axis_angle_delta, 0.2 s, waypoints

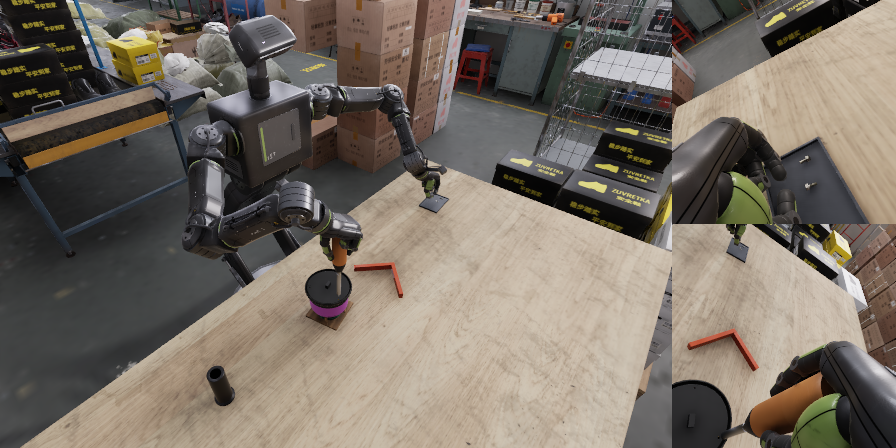R 535 -208 283, 0 1 -100, 26 97 1, 28, tips 15 24 124, 24 67 125, 6 67 125, -10 43 56, -21 41 51. L 420 483 19, 21 1 -98, 8 -100 0, 2, tips 18 -34 106, 18 -59 108, 7 -44 74, -10 -40 66, -21 -39 59. Base. Camera 950 -672 884, -52 57 -64, 74 67 -1

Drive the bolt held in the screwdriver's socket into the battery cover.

right position: 0.0 -0.1 -0.7; gripper: 1.4; thumb: 0.2 2.1 -0.5; index: -0.2 -1.0 -0.3; middle: -0.1 -1.0 -0.4; ring: 0.0 0.0 0.0; little: 0.1 -0.1 0.1
left position: 0.0 0.0 0.0; rotation: 0.29 0.50 -0.82 0.5; gripper: 0.2; thumb: 0.0 0.0 0.0; index: 0.0 0.0 0.0; middle: 0.0 0.0 -0.1; ring: 0.0 0.0 0.0; little: 0.0 0.0 0.0
base: 0.0 0.0 0.0
